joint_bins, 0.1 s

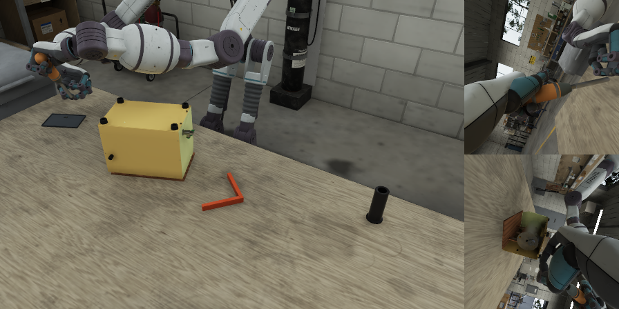R joints 42 38 -22 83 119 -61 -152, 779 -211 197, 79 54 -28, -54 84 11, 0, tips 24 50 133, 28 65 135, 9 56 78. L joints 74 1 -34 60 76 -56 -84, 924 -189 326, 55 -40 -73, 17 91 -37, 0, tips 85 -117 98, 31 -39 87, 7 -40 73. Torso joints 523. Base. Camera 1609 871 856, -71 -39 -58, -48 88 0

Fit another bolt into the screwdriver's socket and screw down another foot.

129 127 128 128 128 128 128 0 128 128 128 128 128 128 128 128 129 128 128 128 128 128 128 128 0 128 128 128 128 128 128 128 128 128 128 128 128 128
